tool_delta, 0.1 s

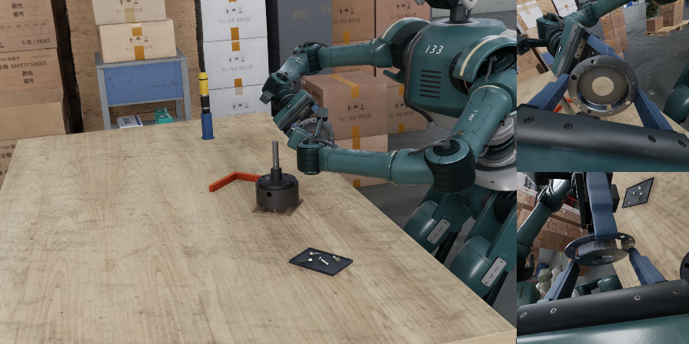R 112 461 1591, 41 45 -79, -72 69 2, 75. L 111 459 1567, 11 9 99, 86 50 -13, 99. Base. Camera 660, -2 32 95, 100 6 0

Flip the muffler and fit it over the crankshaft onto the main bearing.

R500500500500500500484 L500499501500500500511 B500500500
